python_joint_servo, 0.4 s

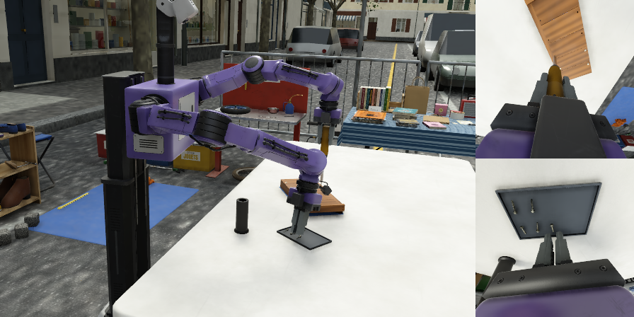R joints 96 35 61 72 68 97 -49, 569 -284 796, -13 -21 -97, 82 -57 1, 10. L joints 118 8 48 52 -15 -98 -41, 635 114 987, 0 0 -100, -98 19 0, 29. Torso joints 690. Base. Camera 610 -1597 1392, -17 95 -28, 98 19 3
right.servo_j([1.676, 0.607, 1.073, 1.262, 1.192, 1.696, -0.864])
right.gripper.move(0.010)
left.servo_j([2.055, 0.136, 0.840, 0.904, -0.258, -1.717, -0.709])
left.gripper.move(0.029)
torso.move(0.690)
base.move(0.000, 0.000, 0.000)

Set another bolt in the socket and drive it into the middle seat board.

right.servo_j([1.639, 0.589, 1.076, 1.233, 1.195, 1.670, -0.848])
right.gripper.move(0.007)
left.servo_j([2.045, 0.142, 0.831, 0.920, -0.277, -1.687, -0.719])
left.gripper.move(0.000)
